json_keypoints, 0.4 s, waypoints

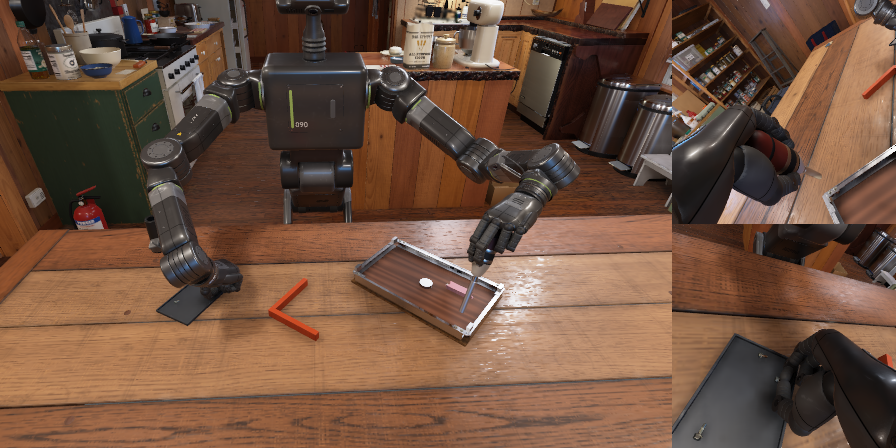R 471 -248 -2, -12 -19 -97, -84 54 0, 0, tips 18 39 105, 20 52 107, 7 43 70, -10 40 62, -21 40 56. L 611 313 198, 22 -30 -93, -57 73 -37, 28, tips 15 -24 124, 24 -66 125, 7 -68 125, -10 -43 56, -22 -41 51. Base. Camera 1194 1 658, -84 5 -54, 5 100 0
{"right": {"points": [485.4, -225.3, 114.6, 479.1, -253.5, -2.3, 462.3, -242.8, -2.2], "thumb": [18.2, 39.1, 105.3], "index": [19.6, 51.5, 107.3], "middle": [6.6, 43.3, 70.1], "ring": [-9.5, 40.3, 62.0], "little": [-20.9, 39.5, 56.5]}, "left": {"points": [585.0, 349.4, 309.1, 597.7, 330.7, 188.8, 625.1, 296.0, 206.6], "thumb": [14.7, -24.2, 123.9], "index": [24.0, -65.6, 125.3], "middle": [6.6, -68.1, 125.1], "ring": [-9.9, -43.3, 55.9], "little": [-22.2, -41.5, 50.7]}, "base": [0.0, 0.0, 0.000]}

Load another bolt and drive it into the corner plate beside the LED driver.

{"right": {"points": [485.0, -226.4, 121.2, 478.8, -254.8, 4.3, 461.9, -244.0, 4.3], "thumb": [19.8, 53.2, 96.3], "index": [22.1, 37.2, 97.0], "middle": [6.6, 43.3, 65.2], "ring": [-9.5, 40.7, 57.8], "little": [-21.0, 40.1, 53.8]}, "left": {"points": [584.9, 349.3, 310.2, 602.0, 325.2, 192.8, 620.7, 301.3, 204.9], "thumb": [17.4, -55.1, 112.9], "index": [20.9, -50.7, 120.2], "middle": [6.3, -54.0, 119.6], "ring": [-9.9, -43.3, 55.8], "little": [-22.0, -41.5, 50.7]}, "base": [-0.1, 0.0, 0.000]}
